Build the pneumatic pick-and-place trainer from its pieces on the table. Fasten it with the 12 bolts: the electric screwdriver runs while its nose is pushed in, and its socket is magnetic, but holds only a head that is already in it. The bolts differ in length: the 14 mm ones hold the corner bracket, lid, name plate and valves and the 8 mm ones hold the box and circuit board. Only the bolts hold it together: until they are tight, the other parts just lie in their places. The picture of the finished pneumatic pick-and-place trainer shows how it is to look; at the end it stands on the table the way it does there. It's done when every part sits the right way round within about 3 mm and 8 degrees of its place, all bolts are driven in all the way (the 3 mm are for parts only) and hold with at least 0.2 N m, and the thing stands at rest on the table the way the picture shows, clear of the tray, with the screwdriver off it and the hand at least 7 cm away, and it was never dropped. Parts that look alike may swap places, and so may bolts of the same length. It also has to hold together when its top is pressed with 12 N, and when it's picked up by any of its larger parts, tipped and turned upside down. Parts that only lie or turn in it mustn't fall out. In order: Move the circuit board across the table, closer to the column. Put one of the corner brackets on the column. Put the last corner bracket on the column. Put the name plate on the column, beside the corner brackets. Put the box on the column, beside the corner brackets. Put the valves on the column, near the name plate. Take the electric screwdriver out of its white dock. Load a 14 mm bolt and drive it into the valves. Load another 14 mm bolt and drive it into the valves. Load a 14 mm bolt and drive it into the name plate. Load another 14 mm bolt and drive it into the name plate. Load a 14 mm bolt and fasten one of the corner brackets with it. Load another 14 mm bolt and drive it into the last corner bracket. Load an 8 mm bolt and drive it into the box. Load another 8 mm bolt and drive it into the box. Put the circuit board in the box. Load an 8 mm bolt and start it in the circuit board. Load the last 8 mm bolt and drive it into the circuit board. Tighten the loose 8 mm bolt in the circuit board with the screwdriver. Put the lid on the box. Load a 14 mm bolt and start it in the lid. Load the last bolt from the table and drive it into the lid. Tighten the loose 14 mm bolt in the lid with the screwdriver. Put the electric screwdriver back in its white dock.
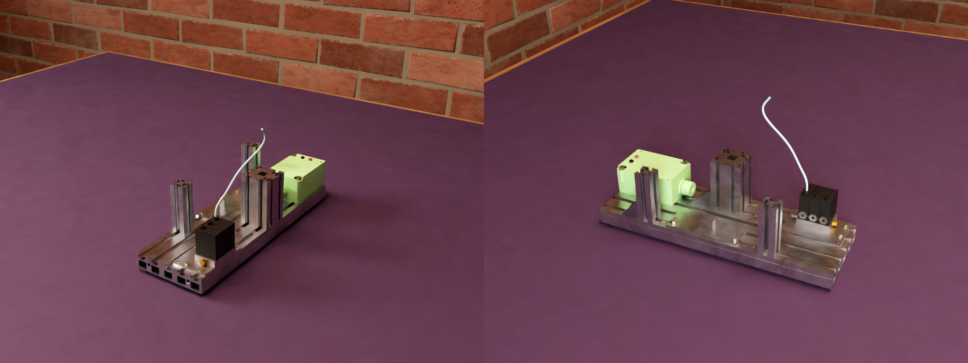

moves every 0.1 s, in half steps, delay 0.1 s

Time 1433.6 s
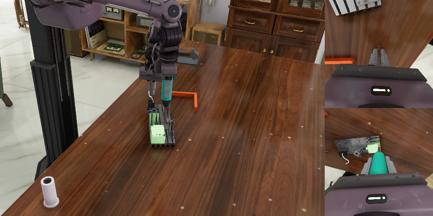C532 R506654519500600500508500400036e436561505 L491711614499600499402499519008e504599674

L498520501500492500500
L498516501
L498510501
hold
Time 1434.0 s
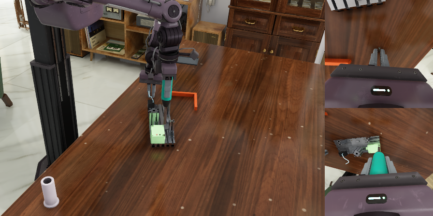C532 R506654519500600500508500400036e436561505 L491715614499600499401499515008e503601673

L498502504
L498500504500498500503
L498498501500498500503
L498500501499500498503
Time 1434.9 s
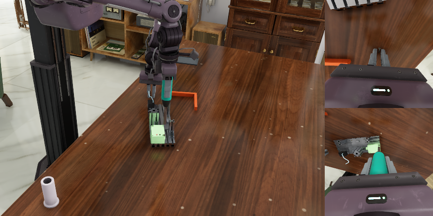C532 R506654519500600500508500400036e436561505 L491716614500600499401500514011e503602673

L496500495500500500504
hold
hold
L500502500
L500504500
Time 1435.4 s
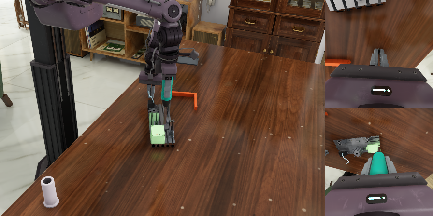C532 R506654519500600500508500400036e436561505 L491716614500600499401500514005e503602673

hold
L500506500500500500495
hold
hold
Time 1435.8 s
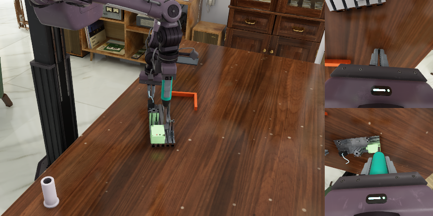C532 R505654519500600500508500400036e436561506 L491716614499600500401499514005e503602672

hold
hold
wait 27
R498496504 L500502500
R497494515500502500500 L500492500
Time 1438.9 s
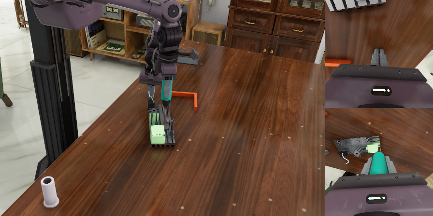C532 R506654519500600500508500400036e436561506 L491716613499600500401499514002e503602672

R497492534500506500500 L502478499494500500500
R494488561500512500500 L502466496482498500500
R492486586500516500500e520496520 L502460490464498502500
R490484598500518500500 L508458485450498503500e480478609
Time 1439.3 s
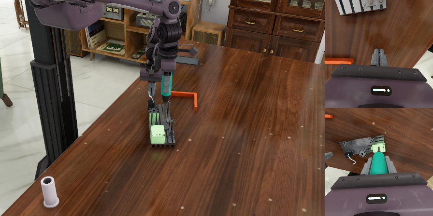C532 R505653528500600501501501400036e437560506 L492711612499599490401500513002e503600678

R489482604500520500500e529484533 L513460484440496504500
R491484603500520500500e532480541 L514462483434494503500
R492486602500520500500 L514462483432494503500
R494484600502520499500e536486548 L517460483432496503500
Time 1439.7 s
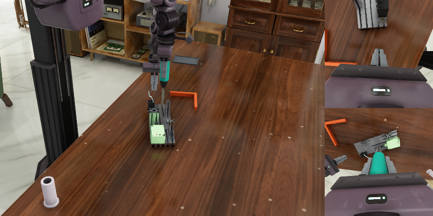C532 R504650551500600500487500401036e442557513 L495702608498585448400503509002e496597702

R492486599502520499500e536482554 L517458483432496503500
R494486600500520500500 L515456484433498505500
R492484602500520500500e538494562 L512458487434498503500
R491484600500520500500e532482568 L512460487437498504500
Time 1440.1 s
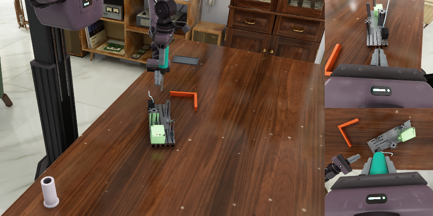C532 R503648574500600500471500404036e450555524 L499693605497549413400503505002e486600714

R490486593502518499500 L508462485444498506500
R490488580502516499500 L504470480457500505500
R492490565501514502500e518502548 L500478476470500502500
R492492543501510502500 L496488474
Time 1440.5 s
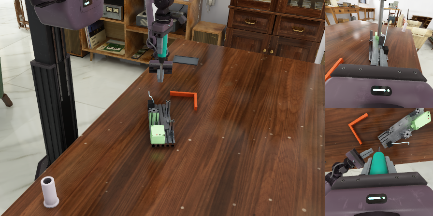C532 R501645594501600501459501409036e456553537 L501686601497514401400501504002e483610712

R494494526e504492526 L496494480
R495496510502502499500
L497498497
hold
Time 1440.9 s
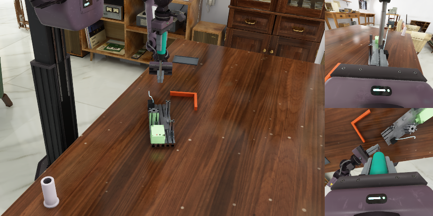C532 R501645599501600501455501411036e457552542 L501685598497511401400501503002e484613710

R497496500
hold
R497496500499500498500
hold
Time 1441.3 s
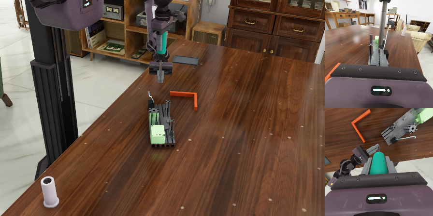C532 R501645599501600501455501411036e457552542 L501685598497511401400501503002e484613710

hold
hold
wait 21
L497496500
L497488500
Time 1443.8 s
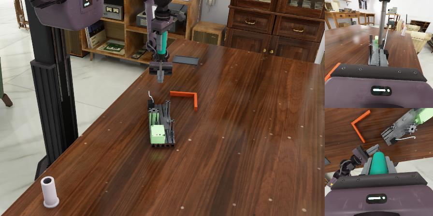C532 R501645599501600501455501411036e457552542 L501685598497511401400501503002e484613710

L497482500
L496482498
L497488500
L497492500
